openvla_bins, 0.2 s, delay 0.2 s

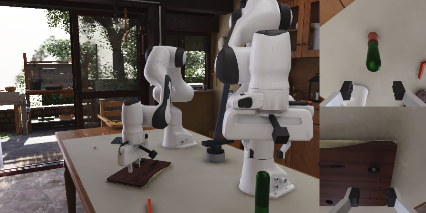R -110 259 1169, 2 99 13, -42 12 -90, 38. L 252 111 654, 0 99 14, -100 -1 8, 58. Camera 487, -1 -99 -14

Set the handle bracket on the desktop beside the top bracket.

109 125 157 128 121 115 176 128 128 128 128 128 128 184
